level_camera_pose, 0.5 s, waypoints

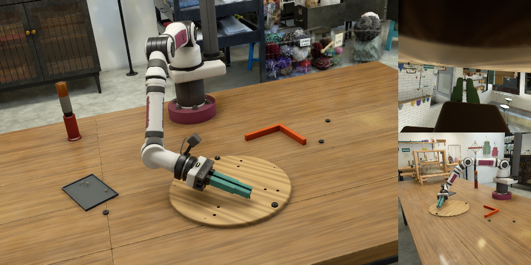R 50 589 851, 89 30 -35, 37 -1 93, 6. Camera 634, -5 45 89, 99 10 0
R513647463589530465537499593006

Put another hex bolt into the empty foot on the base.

R524648459589530465537499593000
